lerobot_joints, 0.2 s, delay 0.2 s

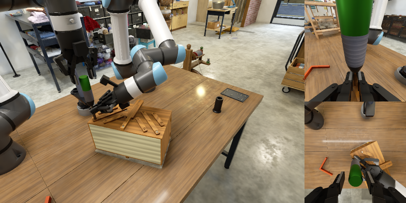R joints 33 -14 99 85 89 32, 315 -95 368, -1 1 -100, 0 100 1, 50. L joints 25 9 115 103 28 68, 323 -83 227, -52 -74 -43, -82 57 1, 9. Camera 854 -306 619, -58 58 -57, 72 70 -3
{"right_j1.pos": 32.5, "right_j2.pos": -13.6, "right_j3.pos": 98.9, "right_j4.pos": 85.1, "right_j5.pos": 89.3, "right_j6.pos": 32.4, "right_grip.pos": 58, "left_j1.pos": 24.7, "left_j2.pos": 9.1, "left_j3.pos": 114.6, "left_j4.pos": 103.4, "left_j5.pos": 27.9, "left_j6.pos": 67.5, "left_grip.pos": 11}

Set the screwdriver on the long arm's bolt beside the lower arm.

{"right_j1.pos": 23.0, "right_j2.pos": -14.3, "right_j3.pos": 91.7, "right_j4.pos": 72.5, "right_j5.pos": 80.8, "right_j6.pos": 28.7, "right_grip.pos": 52, "left_j1.pos": 24.7, "left_j2.pos": 9.1, "left_j3.pos": 114.5, "left_j4.pos": 103.2, "left_j5.pos": 28.0, "left_j6.pos": 67.4, "left_grip.pos": 0}
